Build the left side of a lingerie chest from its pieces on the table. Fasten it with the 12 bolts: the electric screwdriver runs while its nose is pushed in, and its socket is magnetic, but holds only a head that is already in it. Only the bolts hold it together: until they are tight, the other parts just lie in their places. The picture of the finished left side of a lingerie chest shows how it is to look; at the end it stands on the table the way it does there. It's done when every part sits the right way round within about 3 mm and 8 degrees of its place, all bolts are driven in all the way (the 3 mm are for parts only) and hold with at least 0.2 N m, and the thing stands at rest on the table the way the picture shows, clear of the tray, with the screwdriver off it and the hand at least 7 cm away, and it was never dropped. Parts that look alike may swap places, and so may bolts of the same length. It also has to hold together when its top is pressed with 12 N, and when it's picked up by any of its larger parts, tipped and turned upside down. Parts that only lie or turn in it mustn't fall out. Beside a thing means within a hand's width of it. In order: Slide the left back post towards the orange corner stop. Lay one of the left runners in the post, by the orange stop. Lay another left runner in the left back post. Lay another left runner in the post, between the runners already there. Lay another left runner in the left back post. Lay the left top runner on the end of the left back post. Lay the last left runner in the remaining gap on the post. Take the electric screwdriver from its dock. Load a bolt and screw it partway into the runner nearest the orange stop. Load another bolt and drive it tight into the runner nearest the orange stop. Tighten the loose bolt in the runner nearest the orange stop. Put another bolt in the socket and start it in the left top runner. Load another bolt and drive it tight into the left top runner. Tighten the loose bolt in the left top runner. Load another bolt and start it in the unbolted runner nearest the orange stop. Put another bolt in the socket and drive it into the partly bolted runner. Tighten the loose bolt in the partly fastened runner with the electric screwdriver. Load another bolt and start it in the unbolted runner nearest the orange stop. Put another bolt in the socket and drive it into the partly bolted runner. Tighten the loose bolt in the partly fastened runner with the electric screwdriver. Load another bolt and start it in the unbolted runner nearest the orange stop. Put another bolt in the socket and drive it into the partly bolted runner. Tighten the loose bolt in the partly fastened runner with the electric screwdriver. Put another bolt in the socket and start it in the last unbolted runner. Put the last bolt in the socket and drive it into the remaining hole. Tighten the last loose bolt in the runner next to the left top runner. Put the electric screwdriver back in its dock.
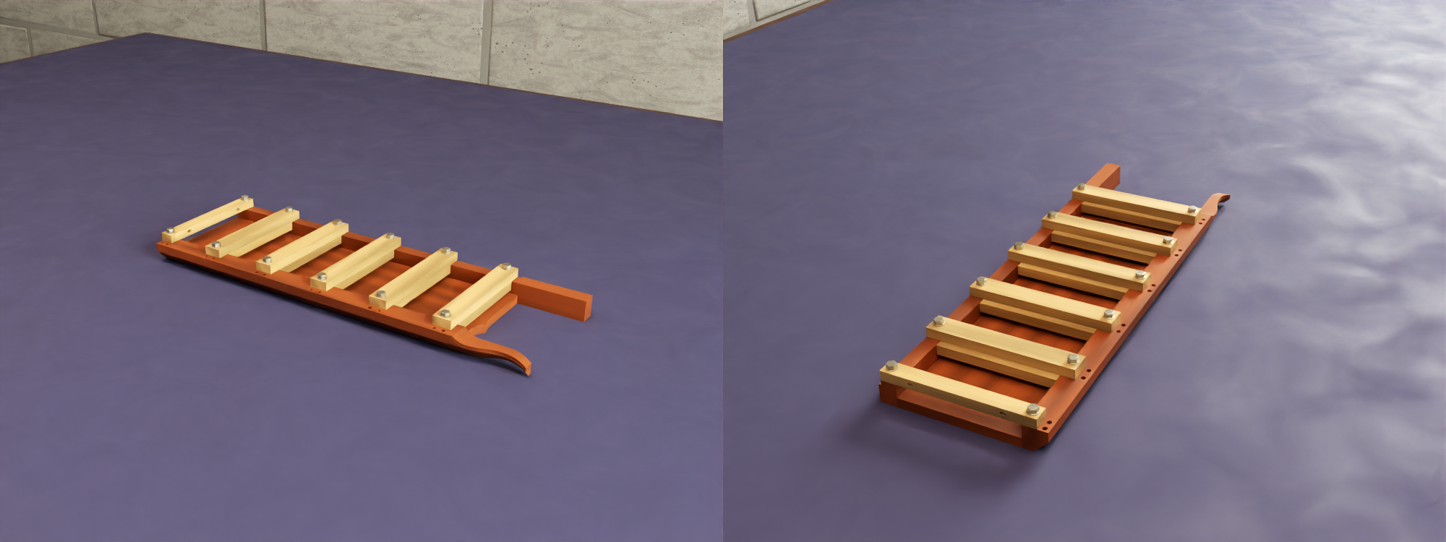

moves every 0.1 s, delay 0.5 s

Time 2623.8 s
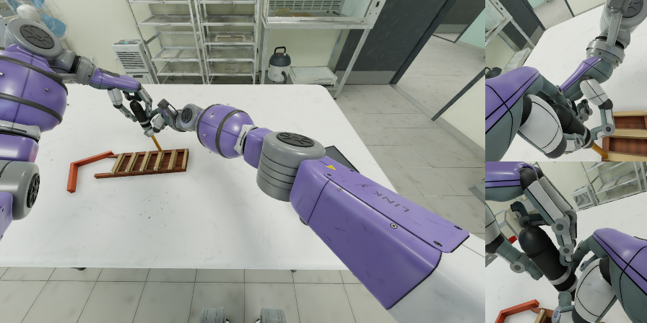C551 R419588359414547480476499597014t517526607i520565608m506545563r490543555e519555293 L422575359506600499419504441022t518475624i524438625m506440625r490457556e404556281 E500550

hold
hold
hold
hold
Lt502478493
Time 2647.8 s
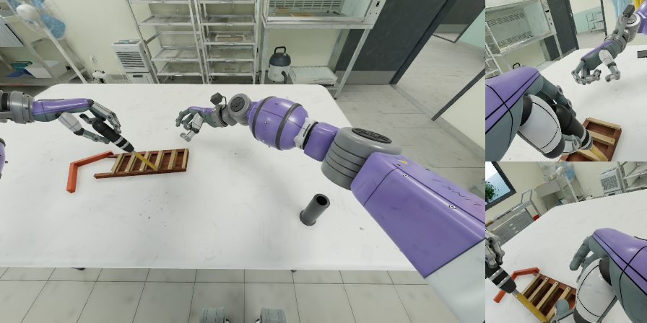C551 R449586351424549458452500588029t516516607i516577608m506544574r490540566e551557298 L409576337543590501443528423022t515475625i524438625m506439626r490457556e391569255 E500550

hold
hold
hold
hold
hold
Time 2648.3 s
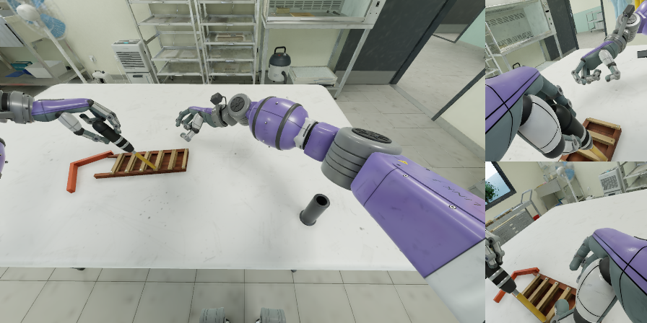C551 R449586351424549458452500588029t516516607i516577608m506544574r490540566e551557298 L409576337543590501443528423022t515475625i524438625m506439626r490457556e391569255 E500550

hold
hold
hold
hold
hold
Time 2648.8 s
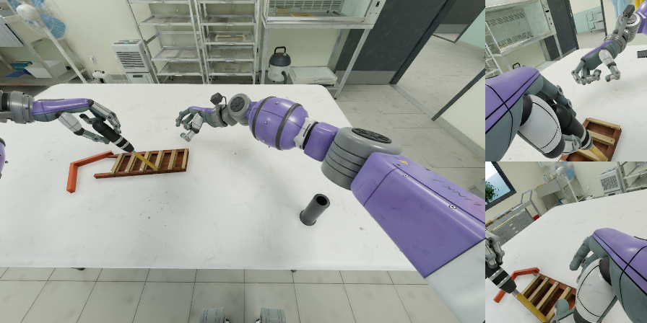C551 R449586351424549458452500588029t516516607i516577608m506544574r490540566e551557298 L409576337543590501443528423022t515475625i524438625m506439626r490457556e391569255 E500550

hold
hold
hold
hold
hold
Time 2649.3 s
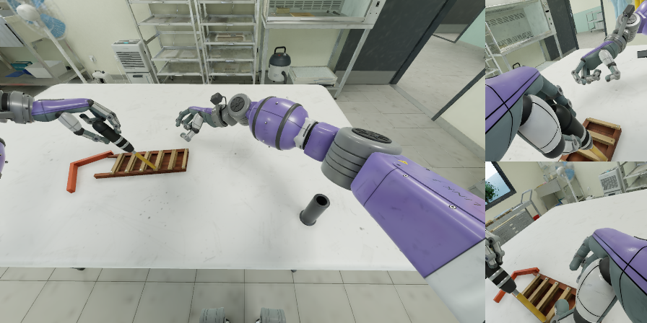C551 R449586351424549458452500588029t516516607i516577608m506544574r490540566e551557298 L409576337543590501443528423022t515475625i524438625m506439626r490457556e391569255 E500550

hold
L501500500500500501500
L510498500500500507500
L520495501500500513500
R500500500 L526494501500500517500
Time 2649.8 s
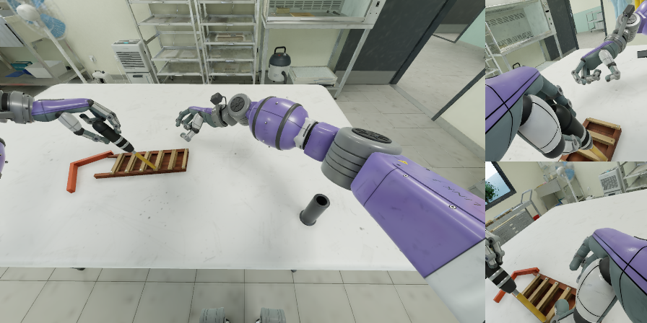C551 R449586351424549458452500588029t516516607i516577608m506544574r490540566e551557298 L409576337543590501443528423022t515475625i524438625m506439626r490457556e391569255 E500550

L527496500500500518500
L526498501500500518500
L525499502500500517500
L517500502500500511500
hold
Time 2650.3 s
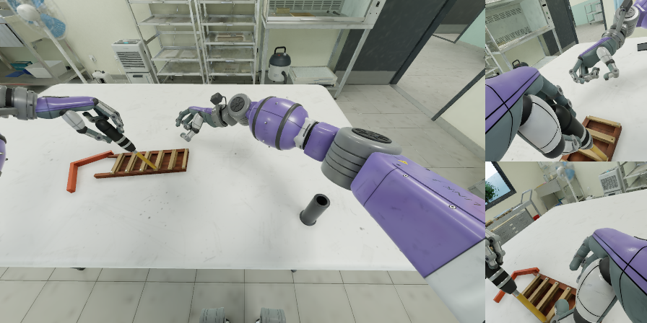C551 R449586351424549458452500588029t516516607i516577608m506544574r490540566e551557298 L414575337531595501440520422022t515475625i524438625m506439626r490457556e390567255 E500550

hold
hold
hold
hold
hold
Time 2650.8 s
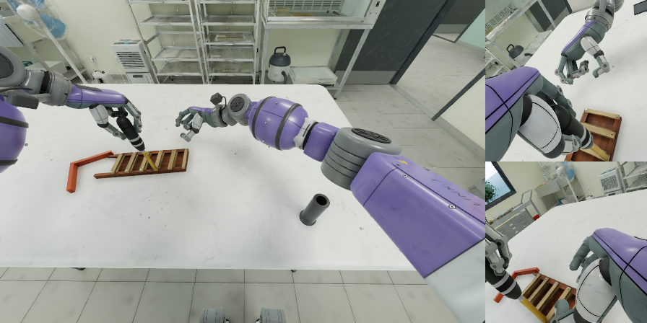C551 R449586351424549458452500588029t516516607i516577608m506544574r490540566e551557298 L424574338506600501437504422022t515475625i524438625m506439626r490457556e391565259 E500550

hold
hold
hold
hold
hold
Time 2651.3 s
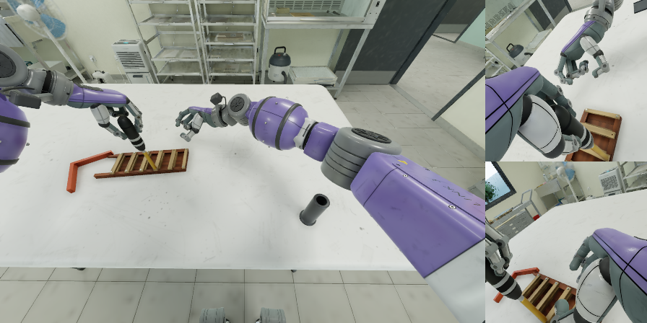C551 R449586351424549458452500588029t516516607i516577608m506544574r490540566e551557298 L424574338506600501437504422022t515475625i524438625m506439626r490457556e391565259 E500550

hold
hold
hold
hold
hold
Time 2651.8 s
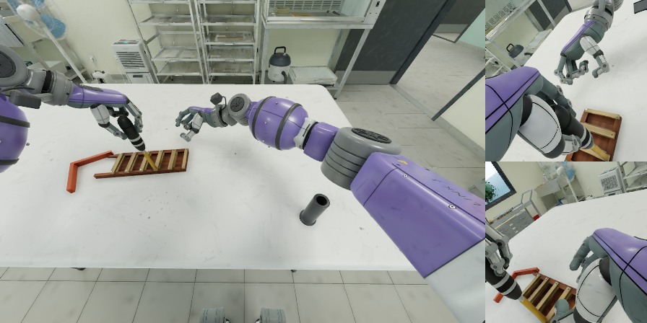C551 R449586351424549458452500588029t516516607i516577608m506544574r490540566e551557298 L424574338506600501437504422022t515475625i524438625m506439626r490457556e391565259 E500550

hold
hold
hold
hold
hold
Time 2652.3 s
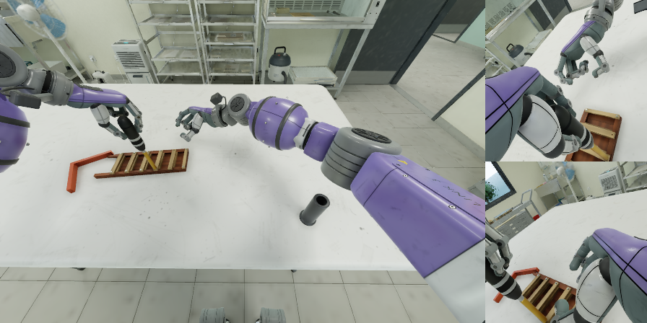C551 R449586351424549458452500588029t516516607i516577608m506544574r490540566e551557298 L424574338506600501437504422022t515475625i524438625m506439626r490457556e391565259 E500550

hold
hold
hold
hold
hold
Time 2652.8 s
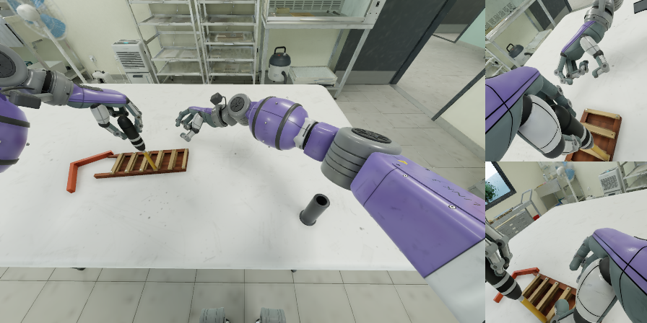C551 R449586351424549458452500588029t516516607i516577608m506544574r490540566e551557298 L424574338506600501437504422022t515475625i524438625m506439626r490457556e391565259 E500550

hold
hold
hold
hold
hold
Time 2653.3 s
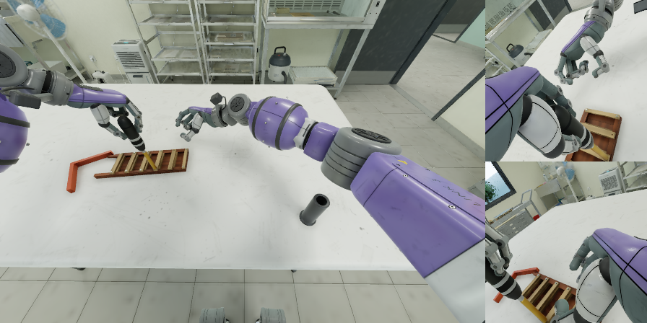C551 R449586351424549458452500588029t516516607i516577608m506544574r490540566e551557298 L424574338506600501437504422022t515475625i524438625m506439626r490457556e391565259 E500550

hold
hold
hold
hold
hold
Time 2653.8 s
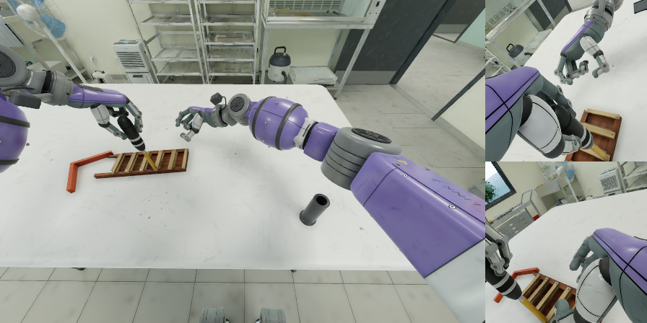C551 R449586351424549458452500588029t516516607i516577608m506544574r490540566e551557298 L424574338506600501437504422022t515475625i524438625m506439626r490457556e391565259 E500550

hold
hold
R496500498
R487500493
R476499487
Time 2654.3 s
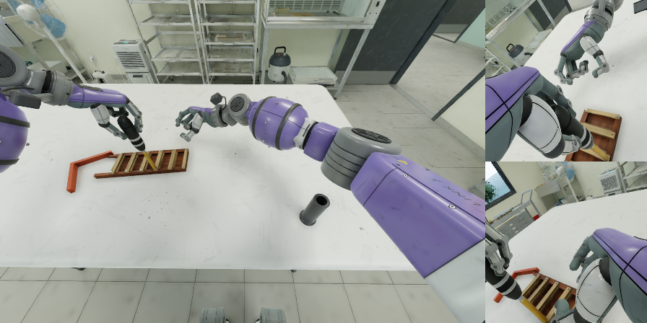C551 R449586351424549458452500588029t516516607i516577608m506544574r490540566e551557298 L424574338506600501437504422022t515475625i524438625m506439626r490457556e391565259 E500550

R468499483499501500500 Lt501478494
R465499481
R465499481
R468499482
R472501486
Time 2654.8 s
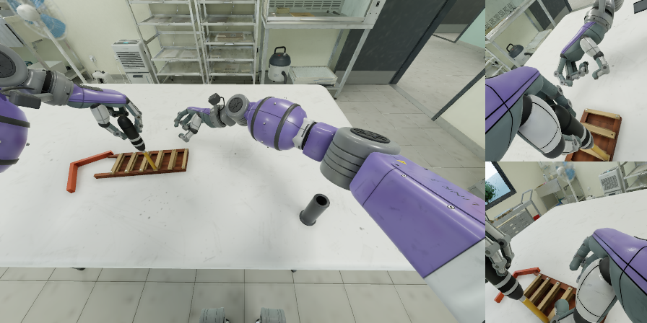C551 R447586350424549458452500588029t516516607i516577608m506544574r490540566e550557298 L424574338506600501437504422022t515475625i524438625m506439626r490457556e391565259 E500550

R477502489t500503500i500499500e482495499
R482501491t500506499i500495499m500500499r500500499
R489500493t501513497i502488496m500500497r500500497
R494500496t501519494i503482493
R499500500t501516495m500500497r500500497
